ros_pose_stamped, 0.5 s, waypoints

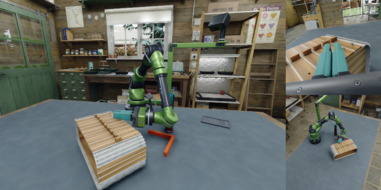R 375 -1 141, 8 -100 4, -100 -8 3, 6. Camera 864 198 366, -95 -17 -26, -18 98 0
pose: {position: {x: 0.3754, y: -0.0012, z: 0.1412}, orientation: {x: 0.515, y: -0.462, z: 0.523, w: 0.498}}
gripper: {position: 0.0061}

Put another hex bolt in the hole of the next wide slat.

pose: {position: {x: 0.3753, y: 0.0002, z: 0.1399}, orientation: {x: 0.504, y: -0.467, z: 0.532, w: 0.494}}
gripper: {position: 0.0211}
